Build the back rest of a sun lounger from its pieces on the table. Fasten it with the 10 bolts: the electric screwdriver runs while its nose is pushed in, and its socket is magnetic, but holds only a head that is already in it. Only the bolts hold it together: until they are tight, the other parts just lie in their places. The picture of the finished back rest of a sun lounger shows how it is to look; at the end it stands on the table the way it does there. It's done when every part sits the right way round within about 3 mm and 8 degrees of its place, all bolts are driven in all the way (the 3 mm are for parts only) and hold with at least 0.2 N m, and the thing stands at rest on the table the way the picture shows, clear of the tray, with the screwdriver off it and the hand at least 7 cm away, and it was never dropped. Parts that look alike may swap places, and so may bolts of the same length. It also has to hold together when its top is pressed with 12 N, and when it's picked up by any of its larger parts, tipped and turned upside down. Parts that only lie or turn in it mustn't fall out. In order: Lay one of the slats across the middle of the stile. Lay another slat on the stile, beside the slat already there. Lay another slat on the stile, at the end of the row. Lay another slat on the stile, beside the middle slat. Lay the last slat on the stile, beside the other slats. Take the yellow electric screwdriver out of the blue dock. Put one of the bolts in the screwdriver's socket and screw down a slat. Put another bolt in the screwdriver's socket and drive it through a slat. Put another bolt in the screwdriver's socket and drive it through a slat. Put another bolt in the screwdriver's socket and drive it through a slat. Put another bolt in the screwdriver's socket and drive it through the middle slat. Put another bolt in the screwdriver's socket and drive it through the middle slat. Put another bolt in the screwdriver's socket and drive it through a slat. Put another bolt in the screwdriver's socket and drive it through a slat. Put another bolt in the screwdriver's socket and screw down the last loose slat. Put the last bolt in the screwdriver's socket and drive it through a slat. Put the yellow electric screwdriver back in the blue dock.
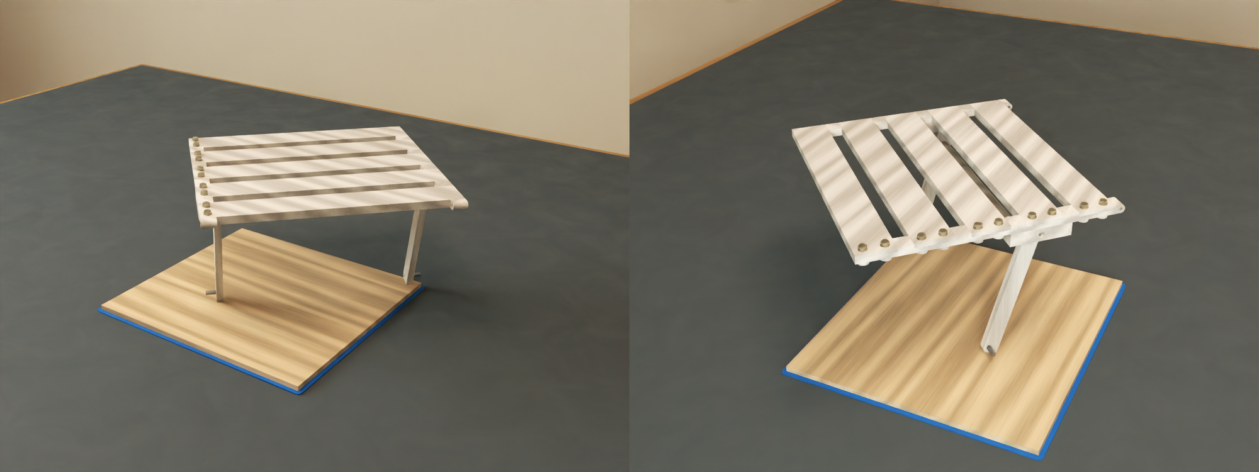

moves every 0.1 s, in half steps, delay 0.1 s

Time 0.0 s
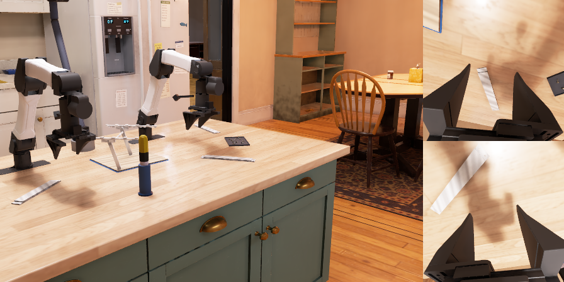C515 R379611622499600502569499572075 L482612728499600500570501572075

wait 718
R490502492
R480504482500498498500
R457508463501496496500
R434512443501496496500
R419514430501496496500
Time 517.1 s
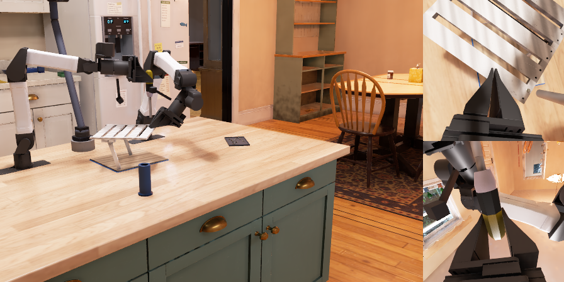C515 R442556715596505527473505596028 L438605698443579478470505595003

hold
hold
hold
hold
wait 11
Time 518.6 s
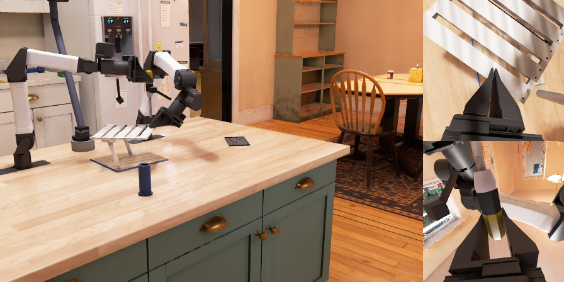C515 R442556715596505527473505596028 L438605698443579478470505595003

hold
hold
hold
hold
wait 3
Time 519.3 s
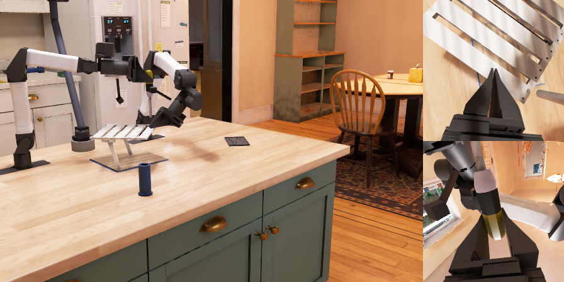C515 R442556715596505527473505596028 L438605698443579478470505595003

hold
hold
hold
hold
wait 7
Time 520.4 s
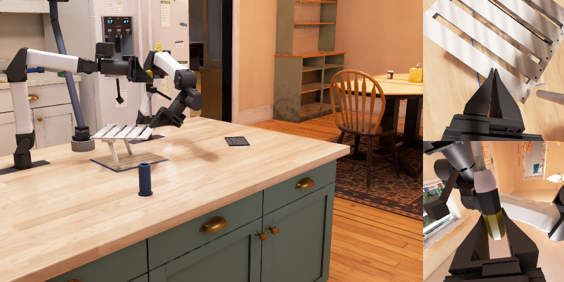C515 R442556715596505527473505596028 L438605698443579478470505595003

hold
hold
hold
hold
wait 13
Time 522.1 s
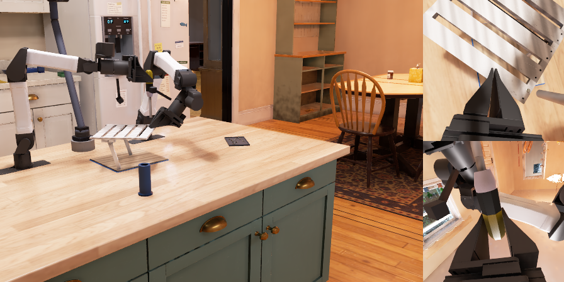C515 R442556715596505527473505596028 L438605698443579478470505595003

hold
hold
hold
hold
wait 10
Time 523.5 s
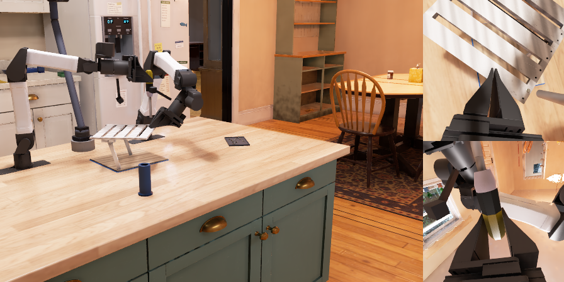C515 R442556715596505527473505596028 L438605698443579478470505595003

hold
hold
hold
hold
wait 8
